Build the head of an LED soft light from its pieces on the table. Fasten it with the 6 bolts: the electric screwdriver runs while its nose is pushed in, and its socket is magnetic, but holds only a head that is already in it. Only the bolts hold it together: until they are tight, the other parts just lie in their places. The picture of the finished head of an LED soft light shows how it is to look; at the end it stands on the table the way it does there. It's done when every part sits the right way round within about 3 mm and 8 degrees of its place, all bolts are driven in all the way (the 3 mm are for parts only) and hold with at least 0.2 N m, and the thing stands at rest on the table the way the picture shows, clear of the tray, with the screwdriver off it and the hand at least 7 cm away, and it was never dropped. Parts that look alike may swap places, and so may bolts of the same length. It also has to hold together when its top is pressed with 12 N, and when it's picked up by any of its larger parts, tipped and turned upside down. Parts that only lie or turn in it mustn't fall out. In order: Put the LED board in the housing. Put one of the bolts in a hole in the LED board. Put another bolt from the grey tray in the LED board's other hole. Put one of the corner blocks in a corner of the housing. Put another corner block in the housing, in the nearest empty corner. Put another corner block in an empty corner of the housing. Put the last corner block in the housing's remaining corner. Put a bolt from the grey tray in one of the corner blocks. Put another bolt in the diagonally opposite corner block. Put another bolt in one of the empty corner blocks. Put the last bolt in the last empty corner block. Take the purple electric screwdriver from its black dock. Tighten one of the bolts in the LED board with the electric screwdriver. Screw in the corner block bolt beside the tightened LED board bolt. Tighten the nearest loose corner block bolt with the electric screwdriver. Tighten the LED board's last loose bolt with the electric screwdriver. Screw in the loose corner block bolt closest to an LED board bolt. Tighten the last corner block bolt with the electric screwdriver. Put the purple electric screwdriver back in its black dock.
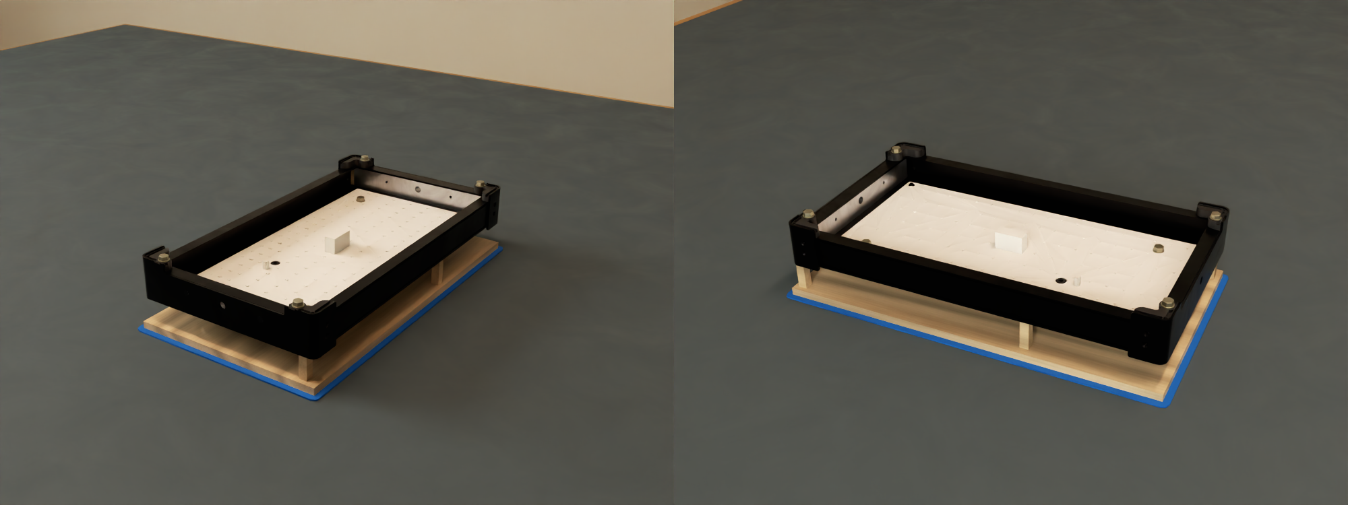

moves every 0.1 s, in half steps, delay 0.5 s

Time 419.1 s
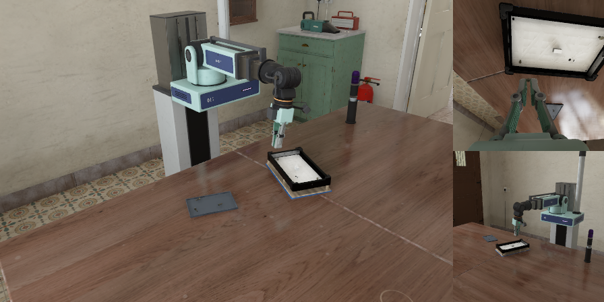C527 R539639537495600498538500408006e529582559

R516522515506500488500
hold
R501508502
hold
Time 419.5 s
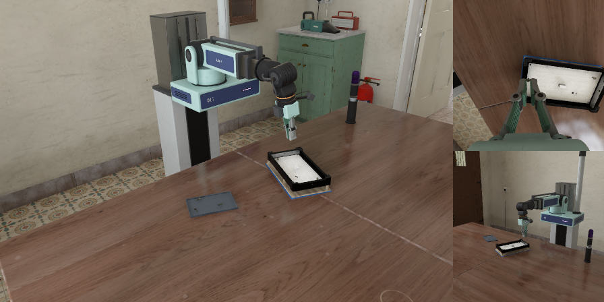C527 R553639549522597509541500409006e527583565

hold
hold
hold
hold
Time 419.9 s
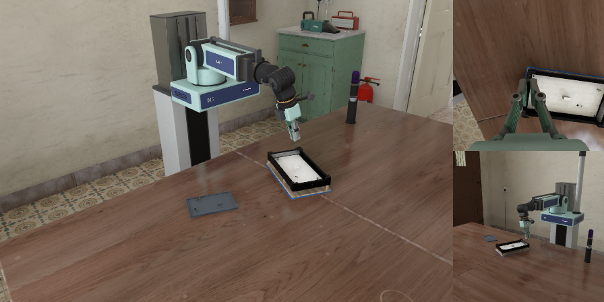C527 R554641551525596511541500409006e527586566

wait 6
R500506500
R501518497
R501528497
R499530498
R497524499
R497518499
R497512499
hold
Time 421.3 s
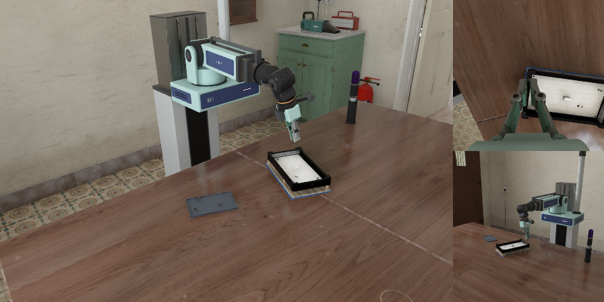C527 R554643550525596511541500409006e527588565

hold
hold
hold
hold
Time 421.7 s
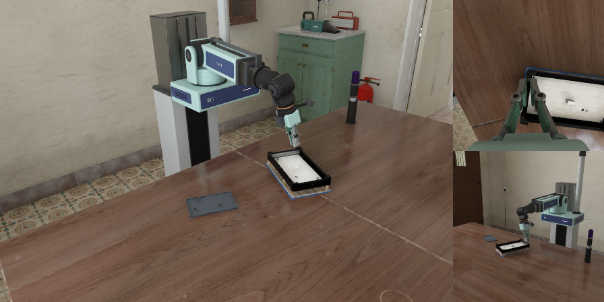C527 R554648550525596511541500409006e526591565

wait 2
R502502499
hold
R503504501
R503504501
R501506502
R500506500
R500506500
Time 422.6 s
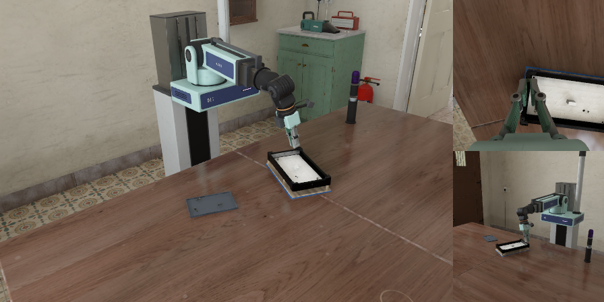C527 R554648550525596511541500409006e527591565

R500506500
hold
R500504500
R500504500499500503500
